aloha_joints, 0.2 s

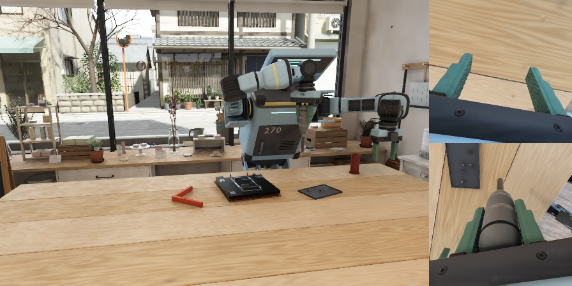R joints 142 19 -81 96 -69 102 -44, 457 -41 1043, 0 0 -100, -82 -58 0, 37. L joints 131 52 -96 100 95 -90 48, 533 288 883, 0 0 -100, 0 100 0, 70. Torso joints 328. Base. Camera 1574 -588 1201, -97 14 -21, 15 99 -1
[2.279, 0.907, -1.674, 1.741, 1.665, -1.566, 0.832, 0.64, 2.481, 0.328, -1.419, 1.674, -1.210, 1.788, -0.772, 0.33, 0.328, 0.000, 0.000, 0.000]

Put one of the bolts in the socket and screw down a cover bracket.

[2.279, 0.907, -1.674, 1.741, 1.665, -1.565, 0.832, 0.64, 2.482, 0.327, -1.418, 1.672, -1.209, 1.789, -0.772, 0.24, 0.328, 0.000, -0.036, 0.000]
